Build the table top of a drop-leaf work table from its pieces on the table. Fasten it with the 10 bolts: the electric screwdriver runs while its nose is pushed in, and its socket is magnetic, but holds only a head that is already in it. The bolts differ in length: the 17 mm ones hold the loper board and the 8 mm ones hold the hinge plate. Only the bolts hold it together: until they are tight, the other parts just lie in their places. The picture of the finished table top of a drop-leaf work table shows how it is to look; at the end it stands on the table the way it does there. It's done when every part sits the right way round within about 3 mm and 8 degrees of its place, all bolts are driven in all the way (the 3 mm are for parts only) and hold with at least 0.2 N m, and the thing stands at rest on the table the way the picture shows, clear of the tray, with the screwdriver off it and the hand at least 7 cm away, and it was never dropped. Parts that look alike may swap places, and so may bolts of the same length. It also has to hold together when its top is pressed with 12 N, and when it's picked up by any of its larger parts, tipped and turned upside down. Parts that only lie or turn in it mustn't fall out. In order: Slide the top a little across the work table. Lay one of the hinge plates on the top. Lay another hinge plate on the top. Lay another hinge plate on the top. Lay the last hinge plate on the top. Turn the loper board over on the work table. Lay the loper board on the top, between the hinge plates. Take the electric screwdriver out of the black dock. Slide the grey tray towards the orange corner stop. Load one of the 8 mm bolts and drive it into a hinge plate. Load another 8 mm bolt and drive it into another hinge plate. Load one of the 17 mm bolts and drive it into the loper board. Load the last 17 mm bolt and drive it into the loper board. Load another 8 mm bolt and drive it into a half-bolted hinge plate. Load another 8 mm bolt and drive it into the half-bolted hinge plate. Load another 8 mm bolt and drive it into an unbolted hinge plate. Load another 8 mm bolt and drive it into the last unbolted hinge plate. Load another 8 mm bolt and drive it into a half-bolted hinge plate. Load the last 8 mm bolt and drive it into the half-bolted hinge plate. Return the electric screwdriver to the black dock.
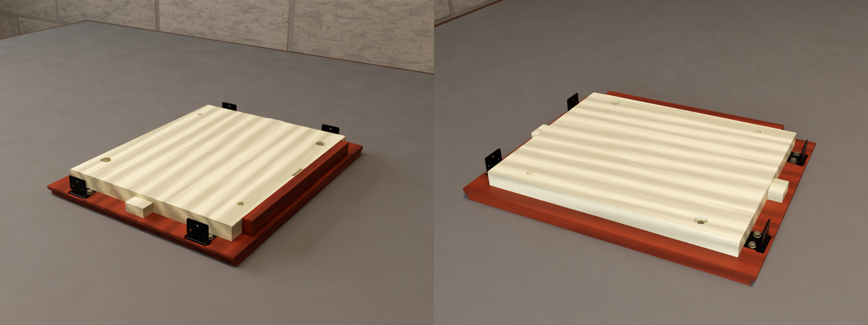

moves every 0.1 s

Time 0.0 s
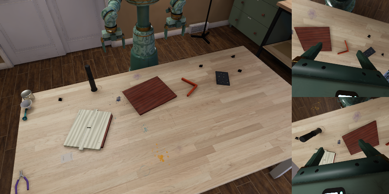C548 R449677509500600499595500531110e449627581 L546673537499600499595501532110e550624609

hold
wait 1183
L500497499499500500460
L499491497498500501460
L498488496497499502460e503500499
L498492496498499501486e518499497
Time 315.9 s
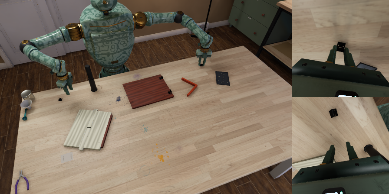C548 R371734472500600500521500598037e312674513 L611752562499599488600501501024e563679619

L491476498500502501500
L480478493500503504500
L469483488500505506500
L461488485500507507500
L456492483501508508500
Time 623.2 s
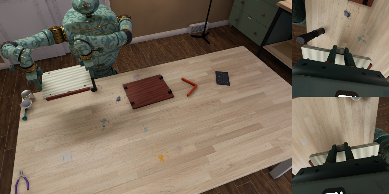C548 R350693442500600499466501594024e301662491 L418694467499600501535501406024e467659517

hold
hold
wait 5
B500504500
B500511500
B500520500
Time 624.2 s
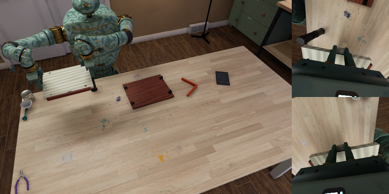C548 R351694443501600500466501594024e303662492 L420694468499600501535501406024e469659517

B501528500
B501536500
B501543500
B501550500
B501555500
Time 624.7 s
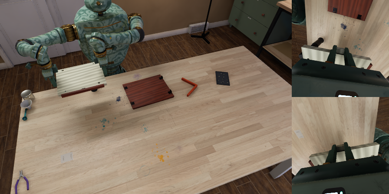C548 R371693449500600500466501594024e322662498 L440694474499600501535501406024e489659524

B501561500
B501566500
B501569500
B501571500
B501572499
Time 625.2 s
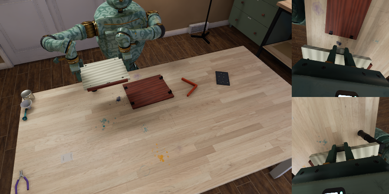C548 R405693460500600500466501594024e356662509 L473694485499600501535501406024e522659534

B501571500
B501569500
B501568500
B501564500
B501560500
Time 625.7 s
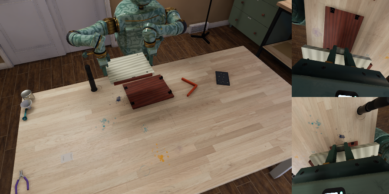C548 R440693472500600500466501594024e391662520 L508694496499600501535501406024e557659546

B501555500
B501549500
B500541500
B500534500
B500526500
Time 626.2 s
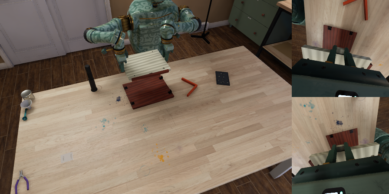C548 R463693479500600500466501594024e414662528 L532694504499600501535501406024e581659553

B501517500
B501509500
hold
hold
hold
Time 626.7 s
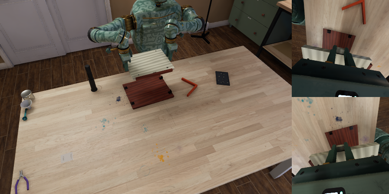C548 R468693480500600500466501594024e418662529 L536694505499600501535501406024e585659554

hold
hold
hold
hold
hold
hold
hold
R500498501
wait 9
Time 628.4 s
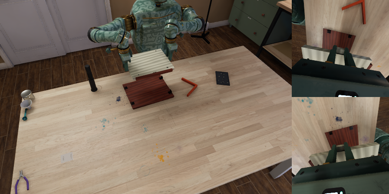C548 R468693480500600500466501594024e418662529 L536694505499600501535501406024e585659554

R500502501 L500502501
R500507501 L499507501
R499516501 L499515501
R499524501 L499524501
R499530501 L499530501
